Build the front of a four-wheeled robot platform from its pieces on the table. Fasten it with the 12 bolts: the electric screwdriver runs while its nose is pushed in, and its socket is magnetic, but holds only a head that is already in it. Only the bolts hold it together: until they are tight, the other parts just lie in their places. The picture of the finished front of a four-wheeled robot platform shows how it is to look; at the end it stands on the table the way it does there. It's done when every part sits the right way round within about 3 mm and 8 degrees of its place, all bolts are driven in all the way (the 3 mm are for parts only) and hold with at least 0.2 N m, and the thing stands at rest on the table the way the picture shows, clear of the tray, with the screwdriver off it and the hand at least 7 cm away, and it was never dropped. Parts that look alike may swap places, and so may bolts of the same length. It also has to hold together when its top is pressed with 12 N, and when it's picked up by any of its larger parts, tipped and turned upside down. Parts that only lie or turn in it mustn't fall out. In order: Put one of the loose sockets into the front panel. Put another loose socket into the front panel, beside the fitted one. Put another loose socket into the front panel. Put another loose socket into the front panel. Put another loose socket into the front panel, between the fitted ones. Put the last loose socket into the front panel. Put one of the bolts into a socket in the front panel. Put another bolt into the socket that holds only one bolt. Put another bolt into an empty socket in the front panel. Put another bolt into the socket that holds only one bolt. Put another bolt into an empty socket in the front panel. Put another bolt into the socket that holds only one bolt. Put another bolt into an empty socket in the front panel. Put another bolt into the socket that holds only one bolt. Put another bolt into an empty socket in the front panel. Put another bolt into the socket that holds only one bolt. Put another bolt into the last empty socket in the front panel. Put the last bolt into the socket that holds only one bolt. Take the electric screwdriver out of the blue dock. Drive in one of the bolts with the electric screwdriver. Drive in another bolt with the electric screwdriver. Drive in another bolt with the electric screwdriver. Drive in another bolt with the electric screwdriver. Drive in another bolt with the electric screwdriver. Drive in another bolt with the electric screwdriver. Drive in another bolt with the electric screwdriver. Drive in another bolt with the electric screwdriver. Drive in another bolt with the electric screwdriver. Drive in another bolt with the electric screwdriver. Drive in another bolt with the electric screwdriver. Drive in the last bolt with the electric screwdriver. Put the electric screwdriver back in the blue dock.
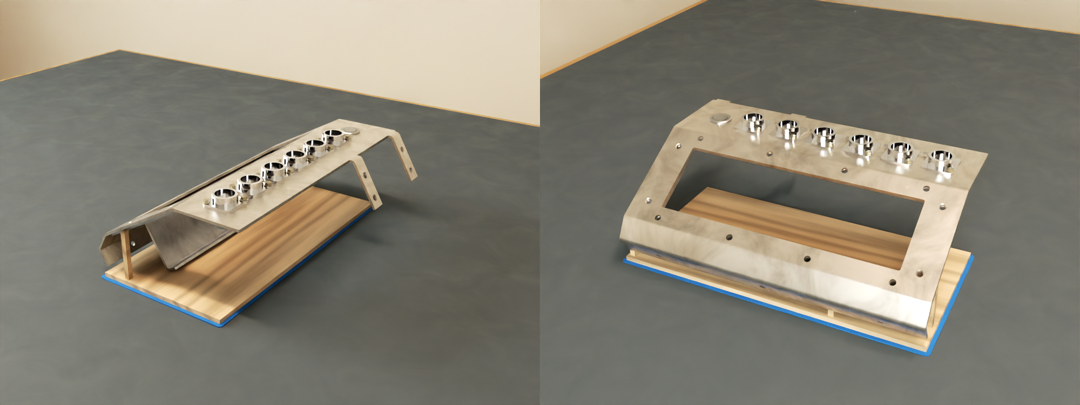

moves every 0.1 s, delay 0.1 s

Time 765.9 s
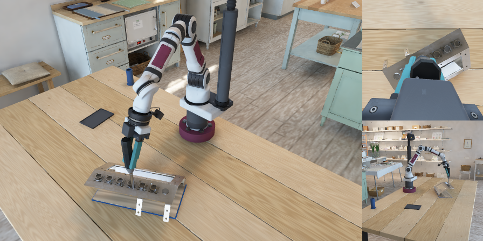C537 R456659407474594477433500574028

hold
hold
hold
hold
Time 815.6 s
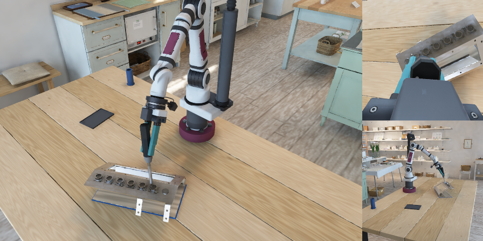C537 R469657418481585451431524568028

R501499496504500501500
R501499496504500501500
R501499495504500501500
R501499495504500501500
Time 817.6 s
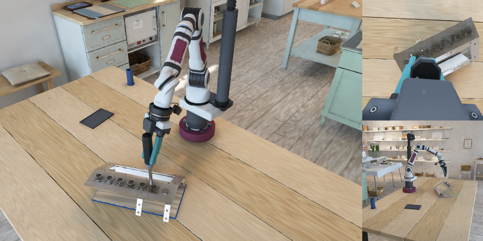C537 R471657410475593475430500571028

R501504500500500499500
R500505500
hold
R500504500
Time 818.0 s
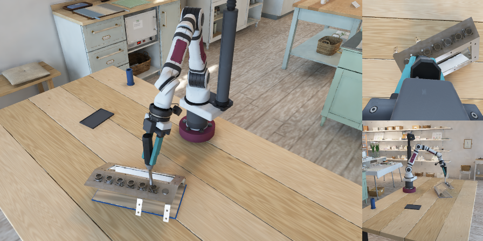C537 R471657410475593475430500571028

R501504500
hold
R501504500
hold
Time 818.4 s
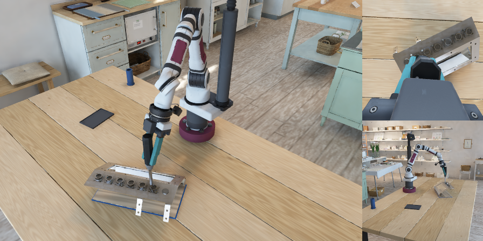C537 R471658410475593475430500571028

R500504500
R500504501
hold
hold
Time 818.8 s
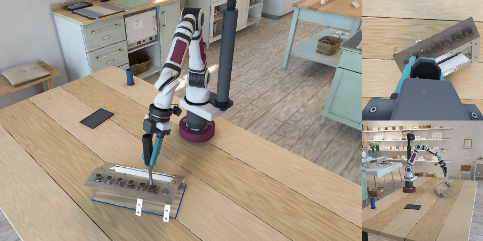C537 R471658410475593474430501571028

R500504501
hold
hold
hold
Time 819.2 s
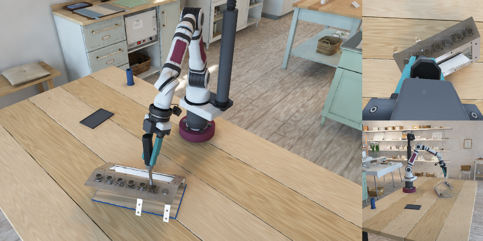C537 R471658410475593474430501571028

R501504500
hold
hold
hold
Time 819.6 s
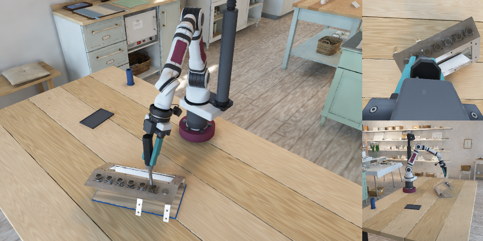C537 R471658410475593474430500571028

hold
hold
R500504500
R500505500
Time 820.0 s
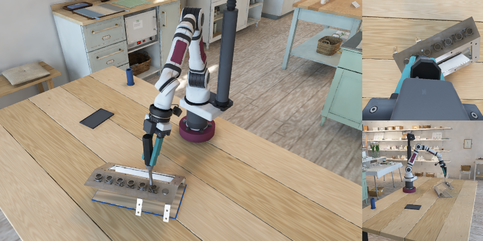C537 R471658410475593475430500571028

hold
hold
hold
hold
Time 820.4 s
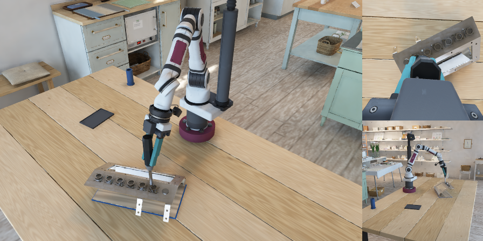C537 R471659410475593475430500571028

R501504500
hold
hold
hold
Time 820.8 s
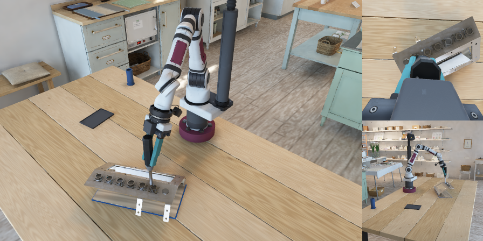C537 R471659410475593475430500571028

hold
hold
hold
hold
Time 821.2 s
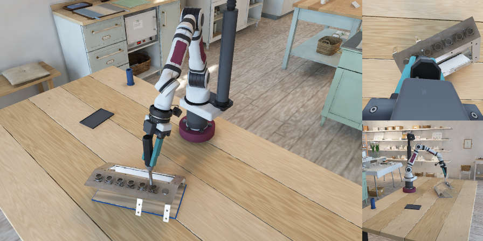C537 R471659410475593475430500571028

R501504500
hold
hold
hold
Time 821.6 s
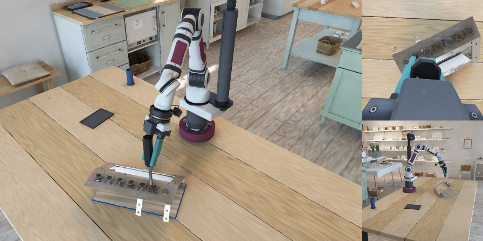C537 R471659410475593475430500571028

hold
hold
hold
hold
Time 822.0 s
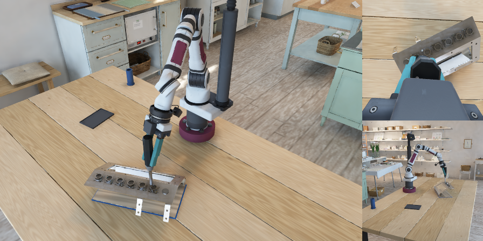C537 R471659410475593475430500571028

hold
hold
hold
hold
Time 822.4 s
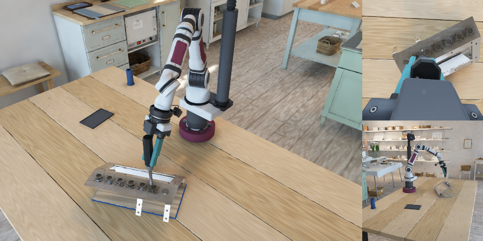C537 R471659410475593475430500571028

hold
hold
hold
hold
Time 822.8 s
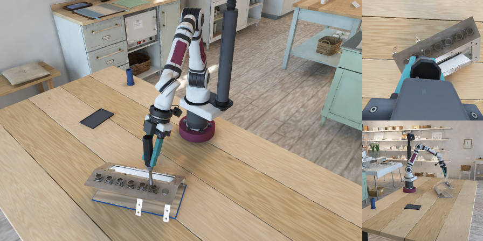C537 R471659410475593475430500571028

hold
hold
hold
hold
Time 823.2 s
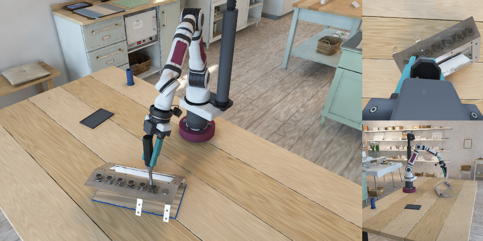C537 R471659410475593475430500571028

hold
hold
hold
hold
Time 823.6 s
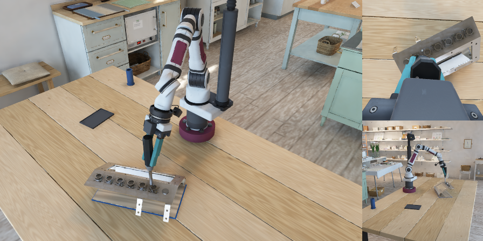C537 R471659410475593475430500571028

hold
hold
hold
hold
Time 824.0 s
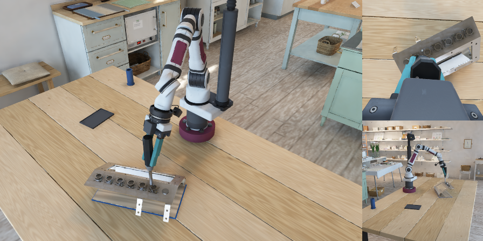C537 R471659410475593475430500571028

hold
hold
hold
hold
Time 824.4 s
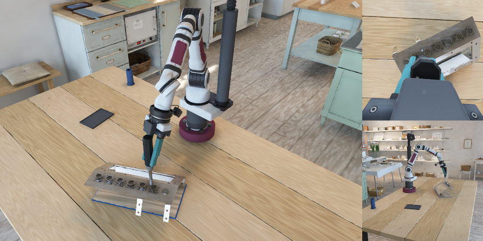C537 R471659410475593475430500571028

hold
hold
R501501500
R501493500
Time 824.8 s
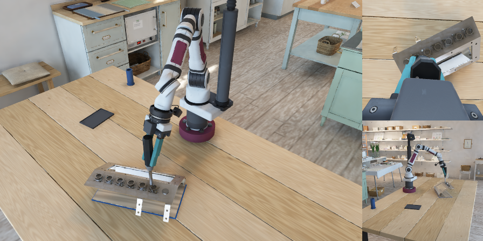C537 R471658410475593475430500571028

R503486498501500499500
R507485491504500501500
R511488482507500503500
R514494473510500506500
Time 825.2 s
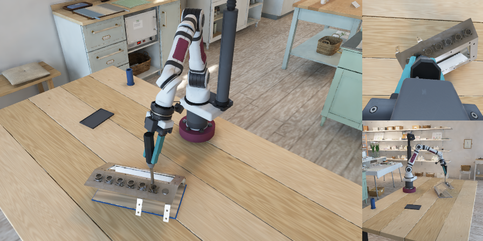C537 R473653406473594481430494571028

R515499470510499506500
R512499476507499505500
R508499484504499503500
R504499492
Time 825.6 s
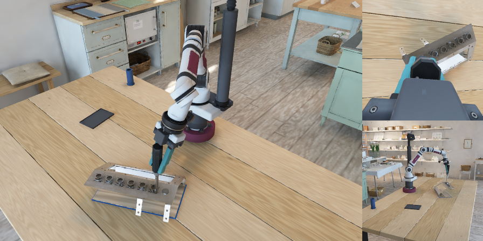C537 R478653397467594492430481569028

R501499497
R500499499500500500500
R500499500
hold
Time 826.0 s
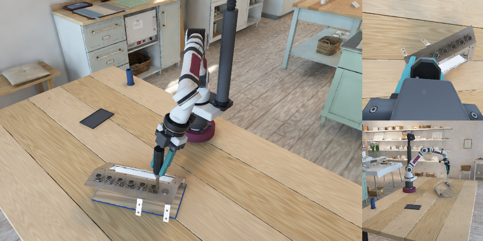C537 R479653396466594492430481569028

hold
hold
hold
hold
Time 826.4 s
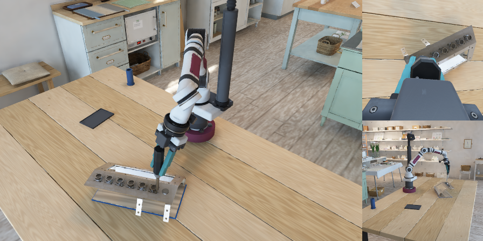C537 R479653396466594492430481569028

hold
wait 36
R499501500
R498504500
R498505500
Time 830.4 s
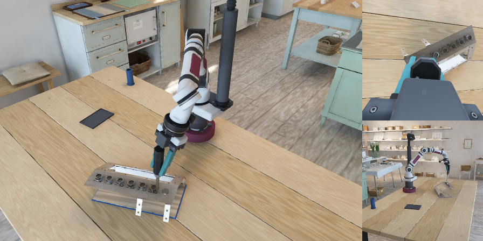C537 R479654396467594492430481569028

R499505500
R499504501
R499504501
R499503501
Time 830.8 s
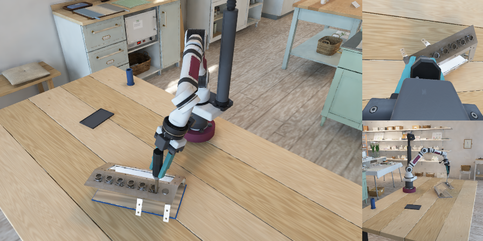C537 R478656396466594492430481569028

hold
R500500500
hold
R500500499
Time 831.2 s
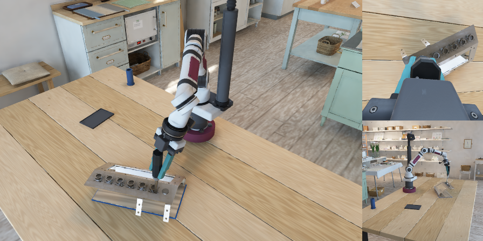C537 R478657396466594492430481569028

R501500499
R501501499
hold
R499501501498500499500
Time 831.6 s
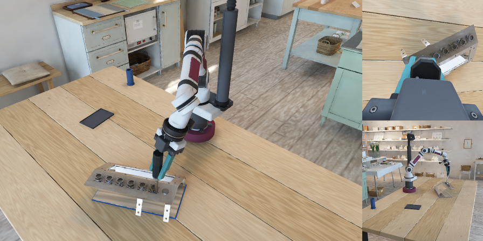C537 R478657396466594493430480569028

R498501502497500498500
R498500504496500498500
R498500504496500498500
R498500504496500498500
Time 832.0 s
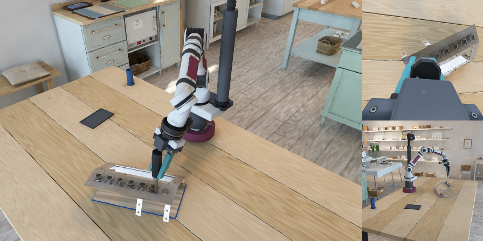C537 R477657397468594489430484569028

R498499504496500498500
R498499504496500498500
R498500504497500498500
R498500505497500498500
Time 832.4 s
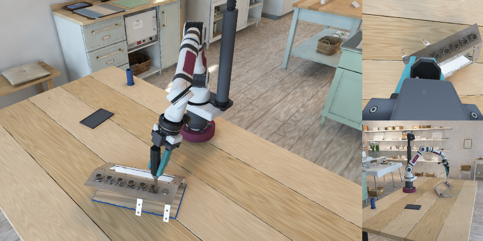C537 R476657399471594484429490570028

R498500505497500499500
R498500505497500498500
R498500505497500498500
R498500505497500498500
